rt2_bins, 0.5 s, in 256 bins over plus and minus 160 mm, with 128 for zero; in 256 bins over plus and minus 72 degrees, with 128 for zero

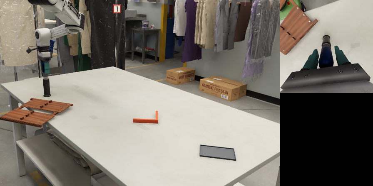R 533 528 167, 0 0 -100, 8 100 0, 54. Base. Camera -189 -1248 644, 61 72 -32, 77 -64 3

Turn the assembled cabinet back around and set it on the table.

0 128 127 145 128 128 128 108 128 128 128
